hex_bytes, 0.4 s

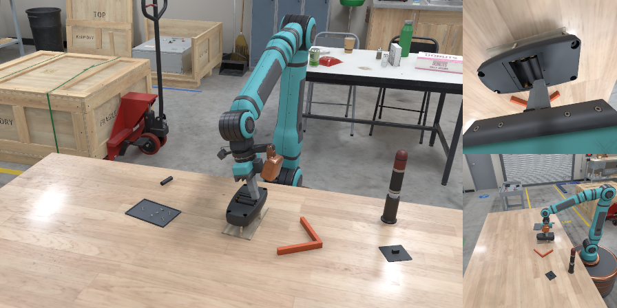R 79 697 1130, 26 96 -10, 38 -1 92, 0. Camera 787, 1 44 90, 100 -1 0

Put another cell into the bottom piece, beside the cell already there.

80980081C800800800FFF
